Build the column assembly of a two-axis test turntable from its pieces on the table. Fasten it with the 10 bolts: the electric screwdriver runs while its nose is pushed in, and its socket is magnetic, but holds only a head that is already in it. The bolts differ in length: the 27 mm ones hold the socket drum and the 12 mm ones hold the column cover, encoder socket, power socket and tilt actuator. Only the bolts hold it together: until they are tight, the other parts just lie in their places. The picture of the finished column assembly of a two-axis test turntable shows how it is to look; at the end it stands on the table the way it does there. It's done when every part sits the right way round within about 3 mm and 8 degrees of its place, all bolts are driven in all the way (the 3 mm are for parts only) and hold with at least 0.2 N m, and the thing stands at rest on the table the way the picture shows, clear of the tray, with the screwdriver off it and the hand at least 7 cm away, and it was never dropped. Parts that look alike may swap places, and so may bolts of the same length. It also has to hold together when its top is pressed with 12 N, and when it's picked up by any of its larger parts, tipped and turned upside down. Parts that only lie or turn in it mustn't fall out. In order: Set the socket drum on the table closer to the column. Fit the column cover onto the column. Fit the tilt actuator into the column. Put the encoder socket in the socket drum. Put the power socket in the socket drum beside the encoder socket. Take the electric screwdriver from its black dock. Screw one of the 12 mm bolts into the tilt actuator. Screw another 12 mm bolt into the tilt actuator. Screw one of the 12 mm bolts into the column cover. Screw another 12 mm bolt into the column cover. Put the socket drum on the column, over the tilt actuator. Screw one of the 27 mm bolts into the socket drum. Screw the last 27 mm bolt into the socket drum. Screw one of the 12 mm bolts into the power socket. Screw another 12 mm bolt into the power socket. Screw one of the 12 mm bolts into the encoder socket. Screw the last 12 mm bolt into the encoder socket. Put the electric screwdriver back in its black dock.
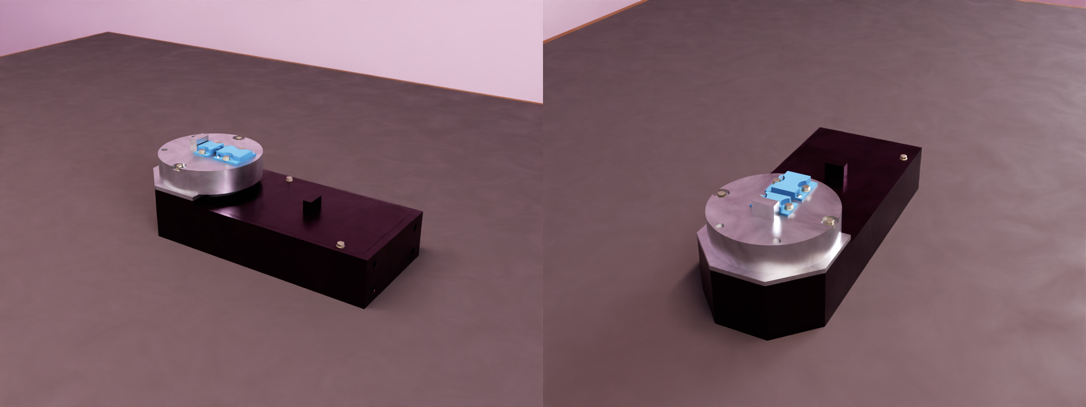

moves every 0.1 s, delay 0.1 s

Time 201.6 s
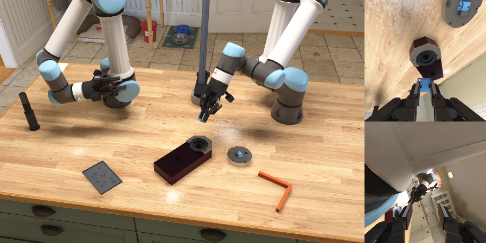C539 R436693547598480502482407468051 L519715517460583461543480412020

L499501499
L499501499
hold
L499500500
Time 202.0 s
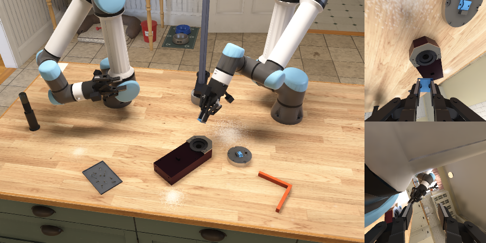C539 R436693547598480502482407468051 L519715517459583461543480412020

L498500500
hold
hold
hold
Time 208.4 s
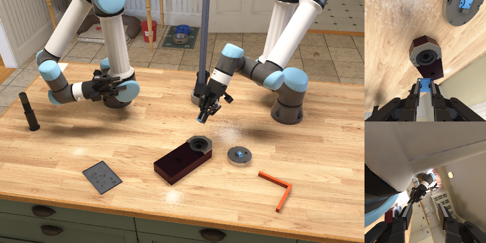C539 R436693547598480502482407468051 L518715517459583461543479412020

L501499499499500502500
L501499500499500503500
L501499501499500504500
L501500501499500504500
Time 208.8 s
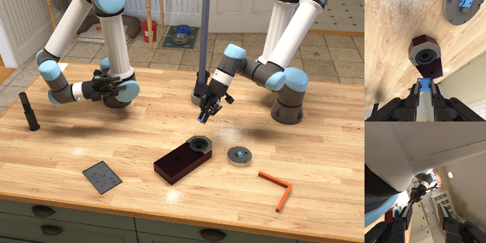C539 R436693547598480502482407468051 L518715517457581460544480412020

L501501501498500504500
L501501501498500504500
L501501501
hold
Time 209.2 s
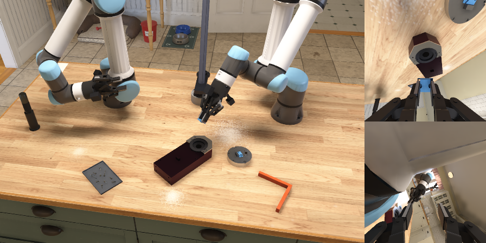C539 R436693547598480502482407468051 L519715517452577458545480413020

hold
L500500501
hold
hold
hold
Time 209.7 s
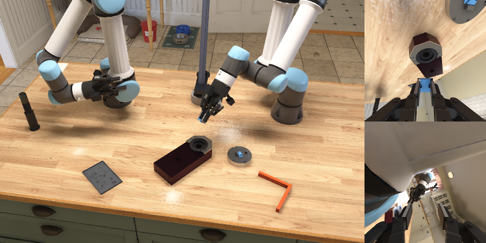C539 R436693547598480502482407468051 L519715517452577458545480413020

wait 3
L500498499501500499500
L500496499501500498500
L501496500501500497500
L501497500501500497500
L501498500501500498500
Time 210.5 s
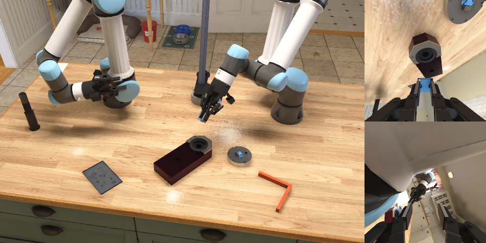C539 R436693547598480502482407468051 L519714517454579459544480413020

hold
hold
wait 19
L499500500501500498500
L499501499502500495500
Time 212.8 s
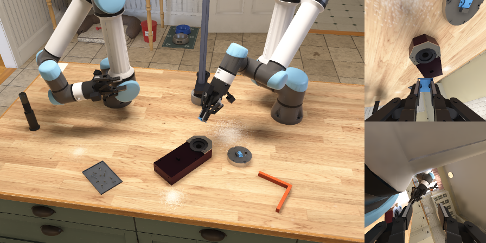C539 R436693547598480502482407468051 L519714517455580460544480412020

L499503499501500495500
L499503500
L500502500
L500501500
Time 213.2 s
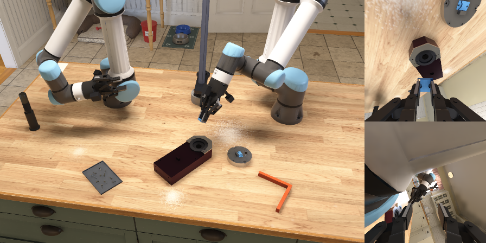C539 R436693547598480502482407468051 L519715517460583461543479412020

L499501500
L499501500
L499501500
L499500499
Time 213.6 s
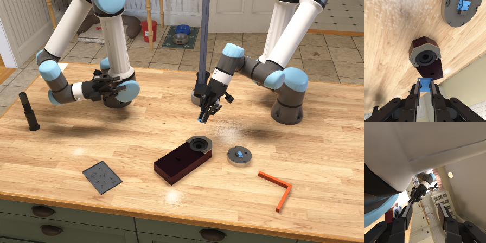C539 R436693547598480502482407468051 L519715517460583461543479412020

L499500499
L499501500
hold
L499500500
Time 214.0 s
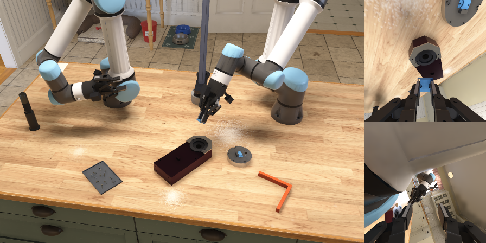C539 R436693547598480502482407468051 L518715517460583461543479412020

hold
L500500499500500501500
L501500499500500502500
L502499499499500503500
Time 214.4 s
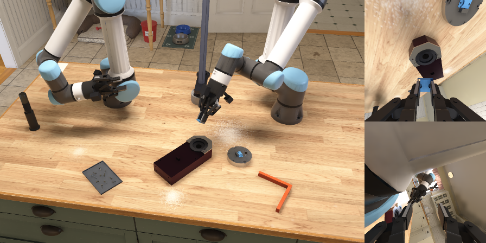C539 R436693547598480502482407468051 L518715517459582461543479412020

L501499500498500504500
L500500502499500504500
L501501502499500504500
L501500501498500504500
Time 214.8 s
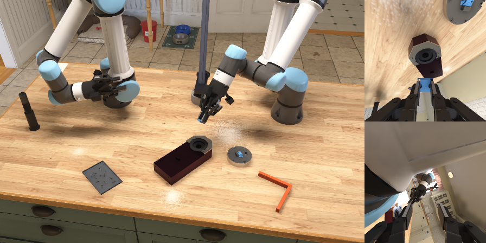C539 R436693547598480502482407468051 L518715517455580459544480412020

L501501500499500503500
hold
hold
hold
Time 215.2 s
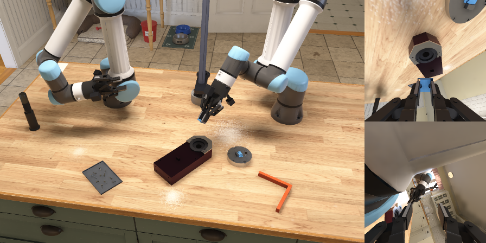C539 R436693547598480502482407468051 L519715517452577458545481413020

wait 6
L501499501
L501497501500500498500
L501496501501500497500
L501496501502500496500
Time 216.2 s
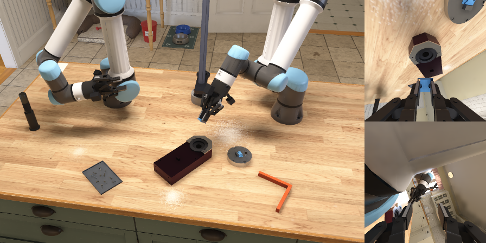C539 R436693547598480502482407468051 L519715517453578458544480413020

hold
hold
L500499500
hold
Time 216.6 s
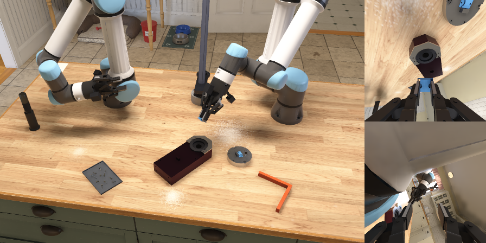C539 R436693547598480502482407468051 L519714517455580460544480412020

hold
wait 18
L499501500501500497500
L499502500502500495500
L499503500501500496500
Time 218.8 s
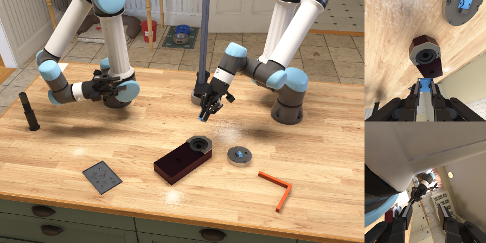C539 R436693547598480502482407468051 L519714517458581460543480412020

L499503500
hold
L500501499
hold
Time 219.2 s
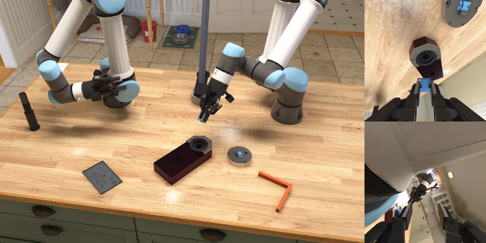C539 R436693547598480502482407468051 L519715517460583461543479412020

L499501499
hold
L498500500
L498500500
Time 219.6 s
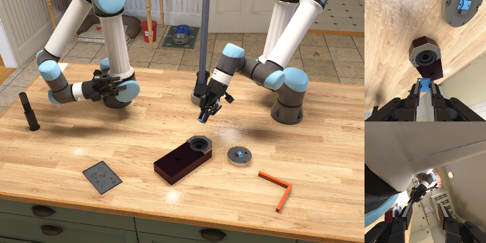C539 R436693547598480502482407468051 L518715517460583461543479412020

L498500500
hold
hold
L501500499
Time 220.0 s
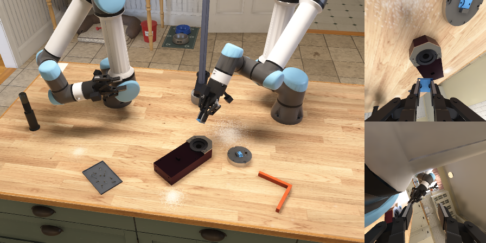C539 R436693547598480502482407468051 L518715517460583461543479412020

L501500498500500501500
L501500498500500502500
L501500500499500503500
L501500501498500504500
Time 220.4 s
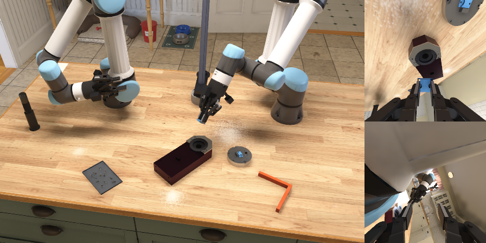C539 R436693547598480502482407468051 L518715516458582461543480412020

L501500502498500504500
L501501502499500504500
L501501501499500504500
L502501501
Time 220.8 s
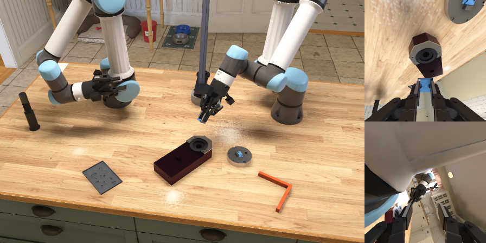C539 R436693547598480502482407468051 L519715517453578459545480413020

L502501500
hold
L500500500
L500499500
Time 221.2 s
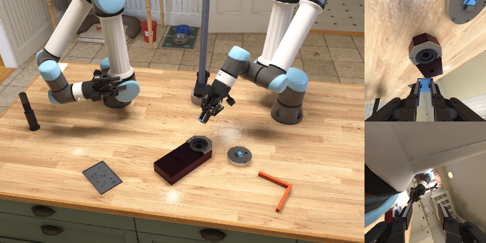C539 R436693547598480502482407468051 L519716517452577458545481413020

hold
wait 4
L500499500
L500497500501500498500
L500495500501500497500
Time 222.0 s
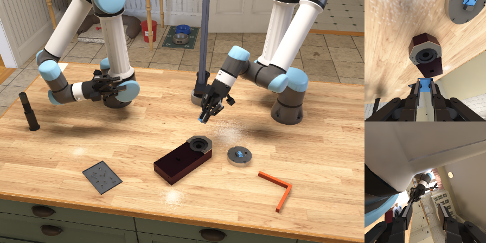C539 R436693547598480502482407468051 L519715517452577458545480413020

L501495500501500497500
L501497500501500498500
hold
hold
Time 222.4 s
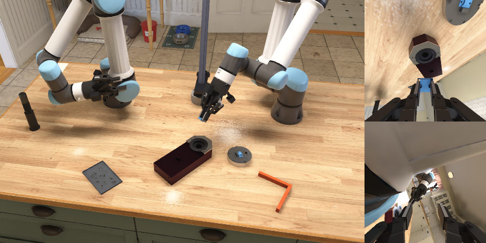C539 R436693547598480502482407468051 L520714517455580460544480412020

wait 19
L499500500500500499500
L499501500501500496500
L499502500502500495500
L500503501501500497500
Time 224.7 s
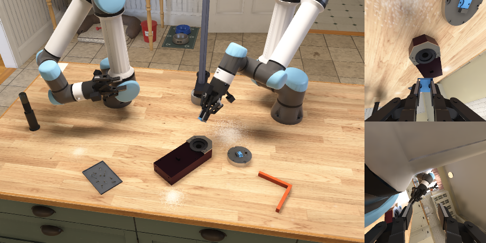C539 R436693547598480502482407468051 L519714517457581460543480412020

L500502501
L500502500
L500502499
L499501499
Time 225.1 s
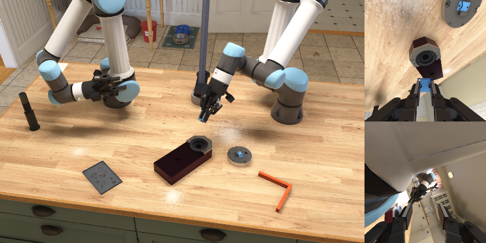C539 R436693547598480502482407468051 L519715517460583461543479412020

hold
L499501499
L499501499
L498500500
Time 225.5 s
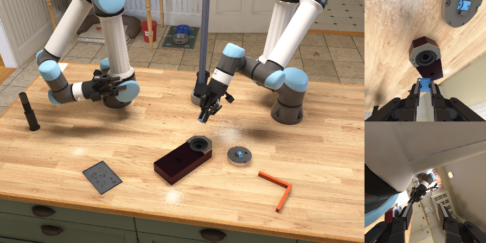C539 R436693547598480502482407468051 L519715517460583461543479412020

L498500501
L499500501
hold
L500500499
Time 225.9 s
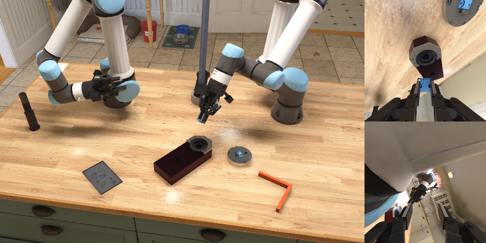C539 R436693547598480502482407468051 L518715517459583461543479412020

L500500498500500501500
L501500498499500502500
L501500499499500503500
L501499501499500504500
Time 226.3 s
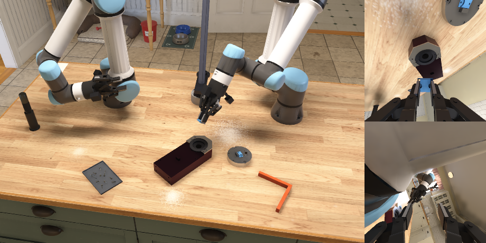C539 R436693547598480502482407468051 L518715516458581460543479412020

L501500502498500505500
L502501502498500505500
L502501501499500503500
hold
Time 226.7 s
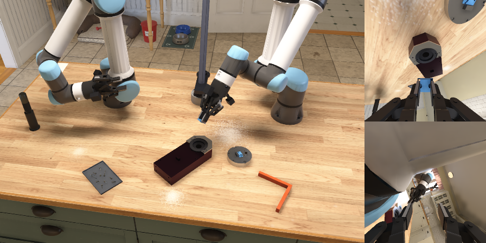C539 R436693547598480502482407468051 L519715517453578458545480413020

L501501500500500501500
L500501500
hold
hold
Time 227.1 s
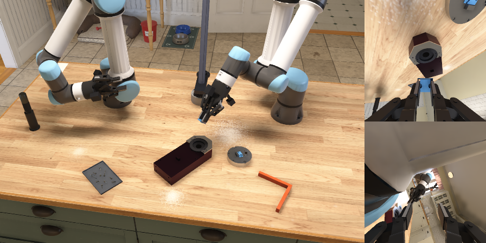C539 R436693547598480502482407468051 L519716517452577458545481413020

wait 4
L500500500500500499500
L500498501500500498500
L501495501501500497500
L501494500501500497500
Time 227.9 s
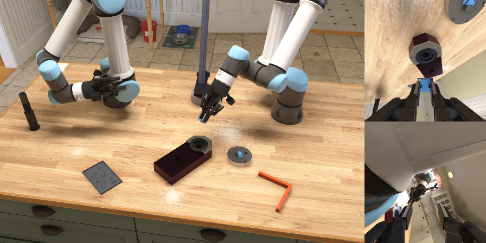C539 R436693547598480502482407468051 L519715517453578458544480413020

L500496500501500497500
L500498501
hold
hold
